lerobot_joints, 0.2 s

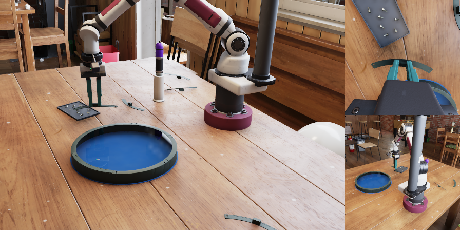R joints 23 46 84 -16 59 69, 431 -183 75, -1 -1 -100, -96 28 1, 17. Camera 787 1018 585, -44 -80 -41, -88 47 3
{"j1.pos": 22.6, "j2.pos": 46.2, "j3.pos": 84.2, "j4.pos": -16.4, "j5.pos": 58.5, "j6.pos": 69.0, "grip.pos": 21}

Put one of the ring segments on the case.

{"j1.pos": 18.9, "j2.pos": 47.4, "j3.pos": 81.1, "j4.pos": -16.2, "j5.pos": 60.2, "j6.pos": 57.7, "grip.pos": 15}
